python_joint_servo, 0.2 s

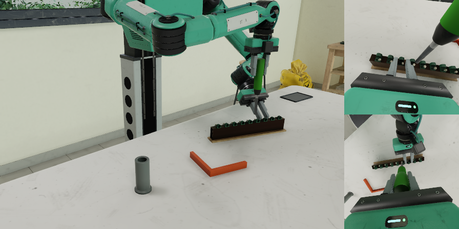R joints 77 11 -78 93 78 -100 102, 542 52 243, 0 0 -100, 36 93 0, 34. L joints 30 38 -67 115 -4 -55 60, 560 86 66, 76 -30 -57, -36 -93 0, 23. Torso joints 675. Base. Camera 1161 -897 500, -70 61 -36, 65 76 0
right.servo_j([1.345, 0.188, -1.356, 1.631, 1.356, -1.747, 1.773])
right.gripper.move(0.034)
left.servo_j([0.523, 0.665, -1.178, 2.007, -0.069, -0.967, 1.049])
left.gripper.move(0.023)
torso.move(0.675)
base.move(0.000, 0.000, 0.000)

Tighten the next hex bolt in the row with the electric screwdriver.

right.servo_j([1.335, 0.188, -1.371, 1.624, 1.344, -1.728, 1.766])
right.gripper.move(0.025)
left.servo_j([0.522, 0.663, -1.180, 2.001, -0.067, -0.966, 1.048])
